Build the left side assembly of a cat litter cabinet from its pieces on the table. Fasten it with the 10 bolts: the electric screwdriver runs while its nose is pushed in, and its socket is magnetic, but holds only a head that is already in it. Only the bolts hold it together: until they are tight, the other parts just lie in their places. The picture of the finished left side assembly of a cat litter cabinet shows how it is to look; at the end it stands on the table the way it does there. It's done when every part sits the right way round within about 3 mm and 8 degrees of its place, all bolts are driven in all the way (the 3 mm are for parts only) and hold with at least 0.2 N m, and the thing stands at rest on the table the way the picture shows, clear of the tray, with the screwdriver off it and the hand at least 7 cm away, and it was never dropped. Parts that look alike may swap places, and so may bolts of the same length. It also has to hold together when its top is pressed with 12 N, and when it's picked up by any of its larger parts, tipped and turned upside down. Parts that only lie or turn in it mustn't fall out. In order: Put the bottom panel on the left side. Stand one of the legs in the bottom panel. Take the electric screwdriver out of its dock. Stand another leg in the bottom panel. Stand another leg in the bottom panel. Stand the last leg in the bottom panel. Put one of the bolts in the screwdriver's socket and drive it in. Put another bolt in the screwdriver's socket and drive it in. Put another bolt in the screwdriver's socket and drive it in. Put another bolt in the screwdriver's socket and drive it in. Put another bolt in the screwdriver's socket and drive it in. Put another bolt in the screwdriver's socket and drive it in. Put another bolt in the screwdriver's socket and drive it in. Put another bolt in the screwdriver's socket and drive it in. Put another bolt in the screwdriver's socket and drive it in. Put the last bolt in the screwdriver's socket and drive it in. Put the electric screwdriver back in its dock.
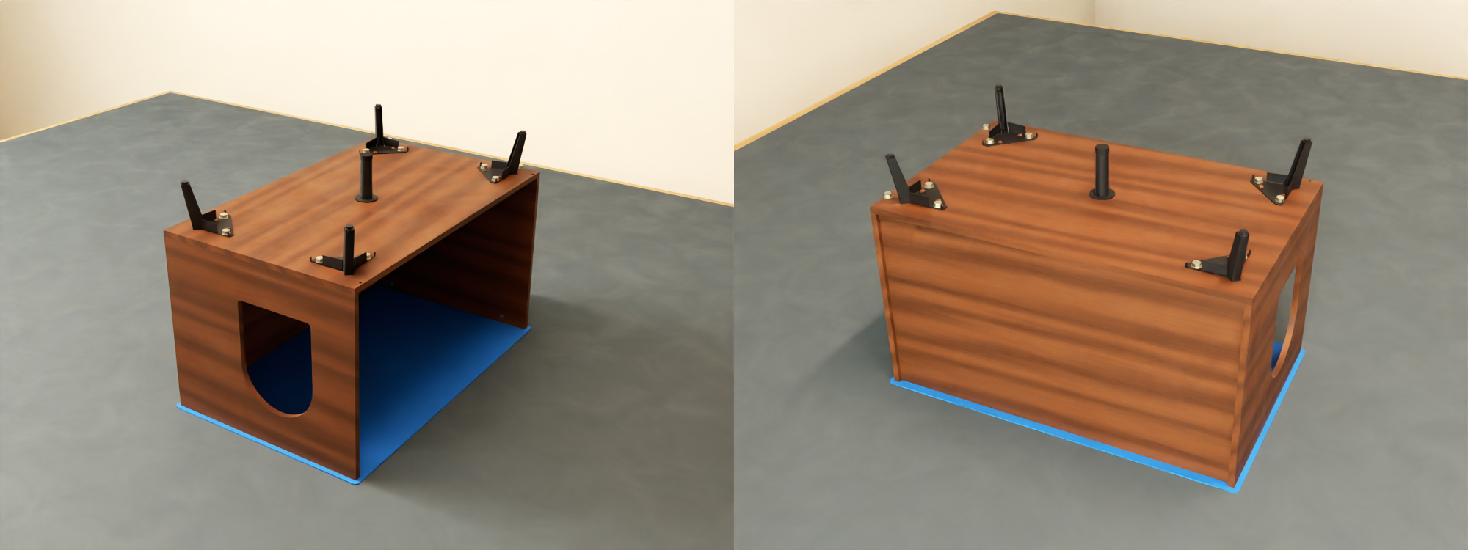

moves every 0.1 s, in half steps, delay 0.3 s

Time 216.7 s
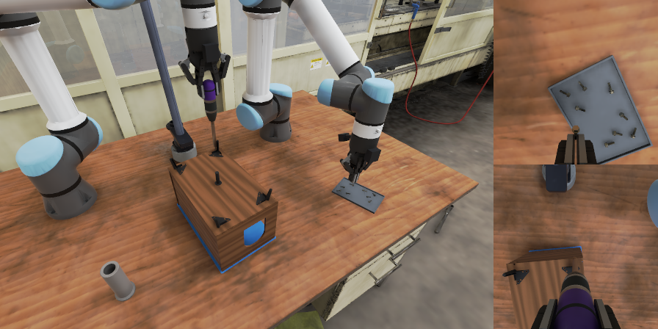C540 R472570415500600501586499551033 L579635401496600494592506539002

L425466498529486526500
R498500499 L425470498529486526500
L426472496527484525500
L426472496527484525500
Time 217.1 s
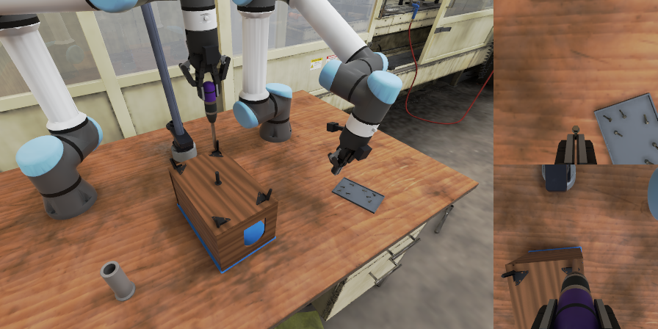C540 R472571415500600501586499551033 L563627401480597513586511551002

L426472496529484526500
L424474495529484526500
L424474495530484524500
L426474496528484523500
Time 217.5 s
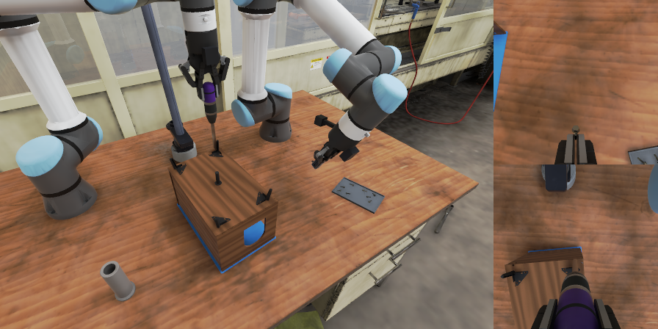C540 R471571415501600501586499551033 L547620400462588529577513562002

L426474496527484525500
L427474494527484525500
L427476494529484526500
L426476496529484526500
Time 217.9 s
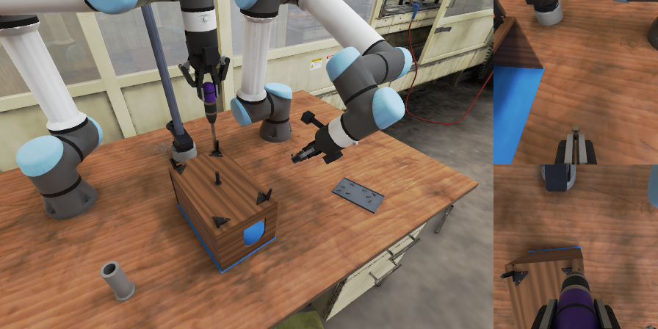C540 R471571415501600501586499551033 L530614399445573540567511573002

L428478497527484525500
L435480497525486521500
L445482496521488519500
L461488496515490514500
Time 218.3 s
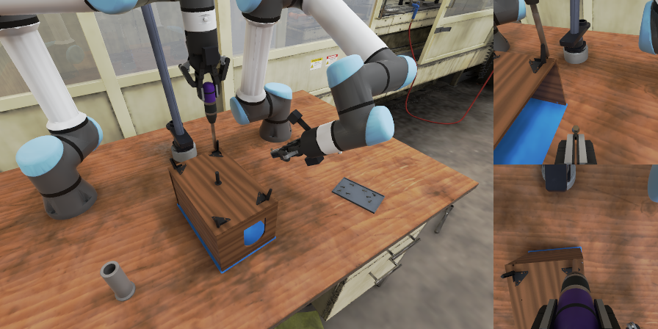C540 R471571415501600501586499551033 L514609399429554546557506582002

L474494497510492511500
L487496499506496506500
hold
hold
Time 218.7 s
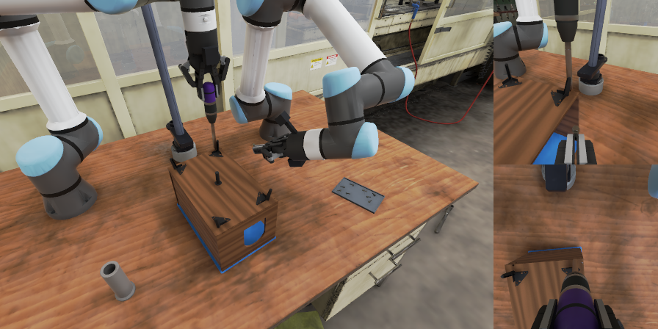C540 R471571415501600501586499551033 L504605398420539546550500586002

L500502500
hold
hold
hold
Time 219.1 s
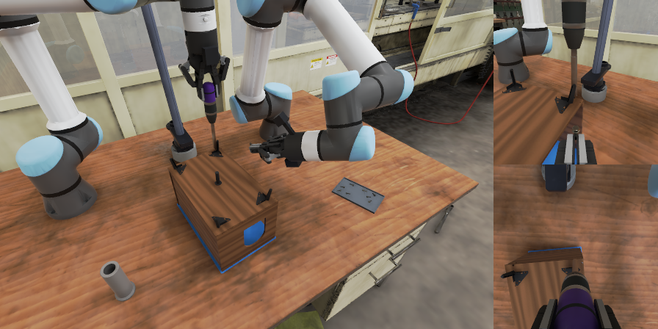C540 R471571415501600501586499551033 L503605398419537546549500587002

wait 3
R500500500
R500504500
R502508501
R500510500
R500508500
hold
hold
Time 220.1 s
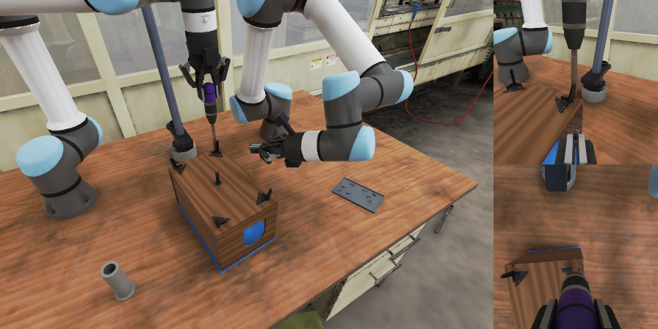C540 R471571415501600501586499551033 L503605398419537546550500587002

R500508500
hold
hold
hold
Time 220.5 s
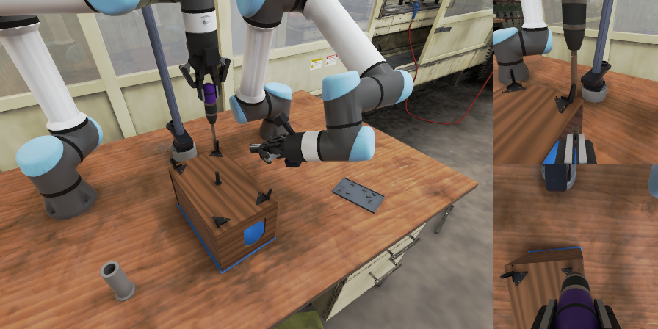C540 R471572415501600501586499551033 L503605398419537546550500587002

hold
hold
hold
hold
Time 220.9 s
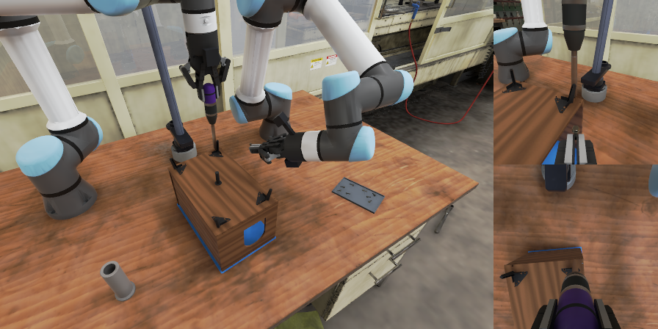C540 R471572415500600501586499551033 L503605398419537546550500587002

hold
R500508500
hold
hold
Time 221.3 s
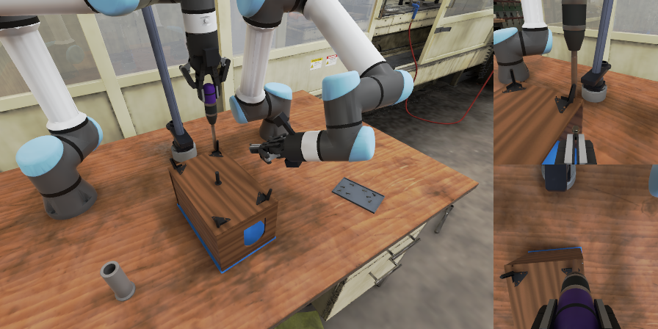C540 R471572415500600501586499551033 L503605398419537546550500587002

hold
hold
hold
hold
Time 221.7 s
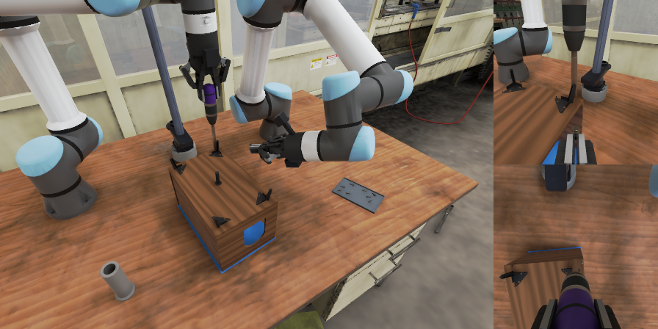C540 R472572415500600501586499551033 L503605398419537546550500587002

R500508500
hold
hold
hold
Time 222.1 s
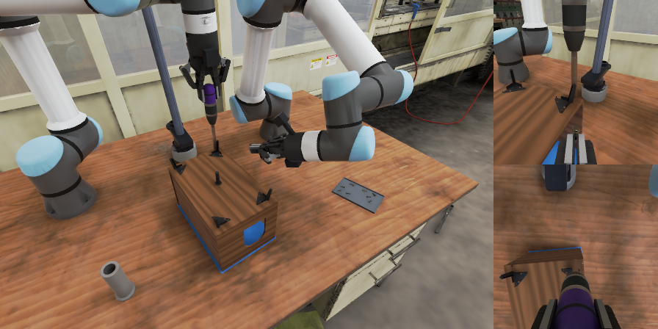C540 R472572415500600501586499551033 L503605398419537546550500587002

hold
R500508500
hold
hold
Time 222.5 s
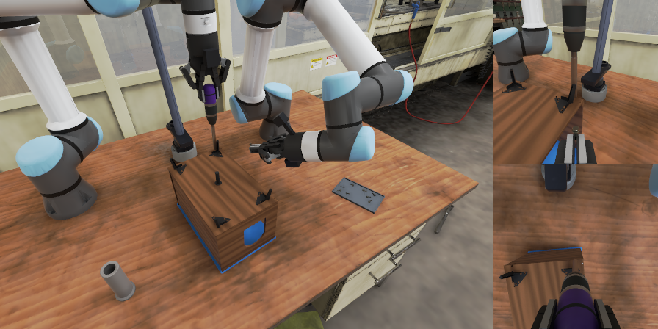C540 R472572415500600501586499551033 L503605398419537546550500587002

hold
hold
R500508500
hold
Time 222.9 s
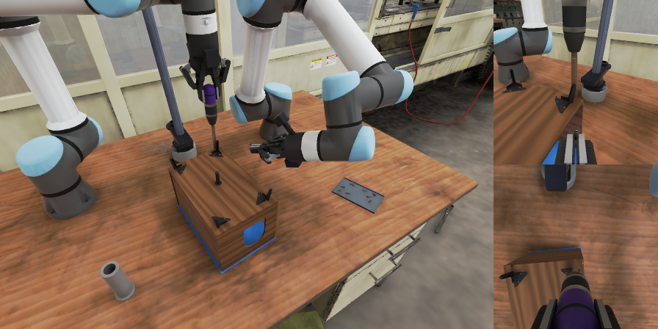C540 R472572415500600501586499551033 L503605398419537546550500587002

hold
hold
hold
hold
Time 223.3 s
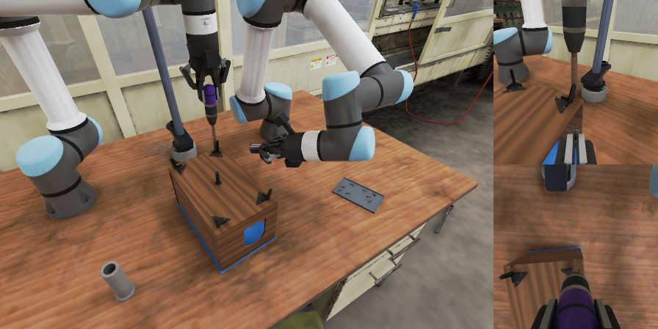C540 R472572415500600501586499551033 L503605398419537546550500587002

R500508500
hold
hold
hold
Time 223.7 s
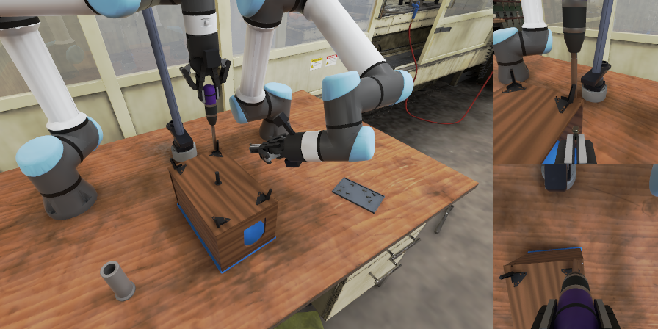C540 R472572415500600501586499551033 L503605398419537546550500587002

hold
hold
hold
hold
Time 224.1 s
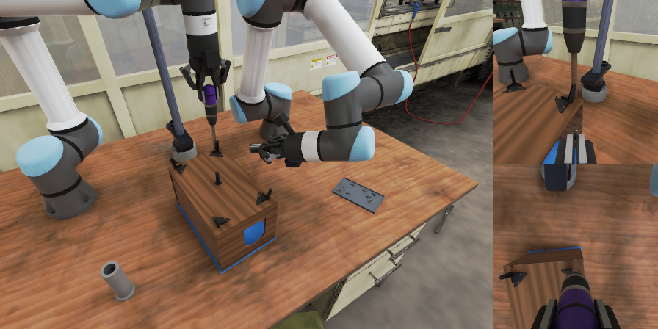C540 R472573415500600501586499551033 L503605398419537546550500587002

hold
R500506500500502500500
hold
hold
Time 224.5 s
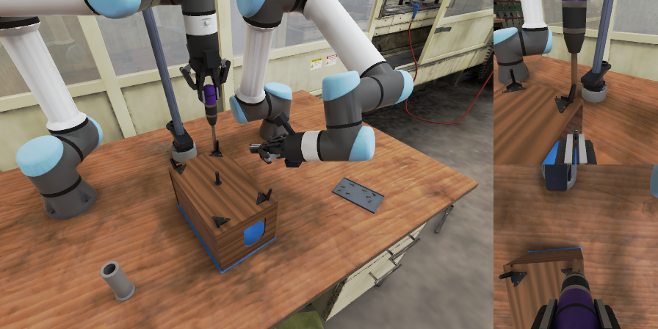C540 R472573415500600501586499551033 L503605398419537546550500587002

hold
R500504500
R500492500
R500480500
R500466500
R500454500
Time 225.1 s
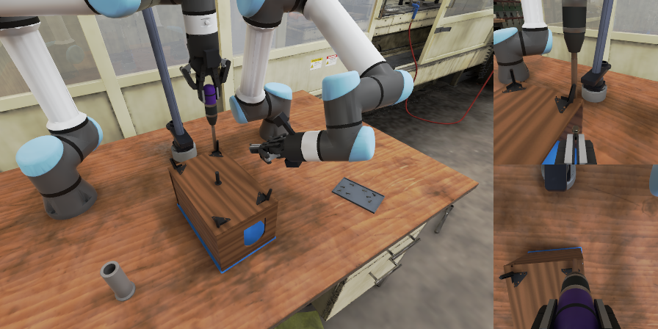C540 R472572415500600501586500551033 L503605398419537546550500587002

R500454500
R500458500
R500468500
R499478502
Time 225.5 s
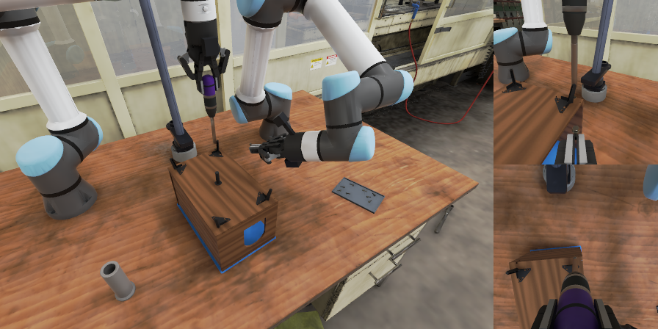C540 R472563415501600501586499551033 L503605398419537546550500587002

R499488502
R500494500
hold
hold
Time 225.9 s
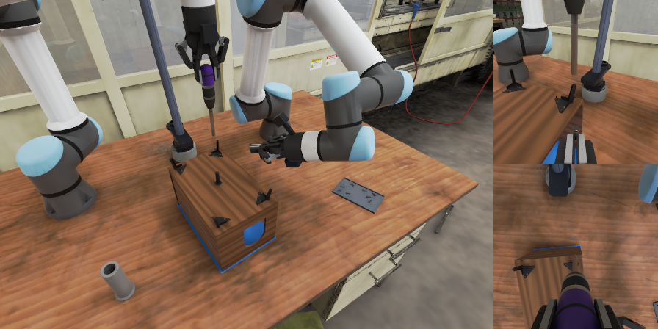C540 R471559415500600501586499551033 L503605398419537546550500587002

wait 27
R504488498
R507476495500502500500
R521468487500506500500
R537464480500510500500
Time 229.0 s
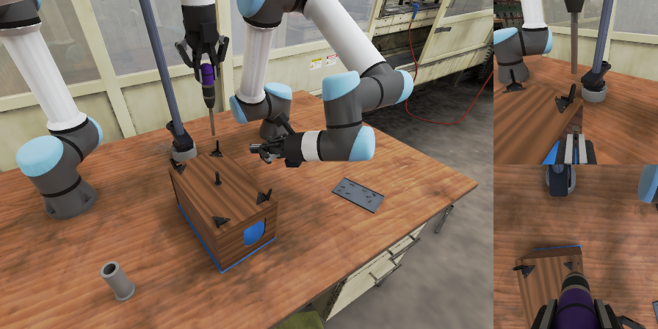C540 R472558415500600501586499551033 L503605398419537546550500587002

R554464471500512500500
R565466464500514500500
R573474459500516500500
R575480458500516500500
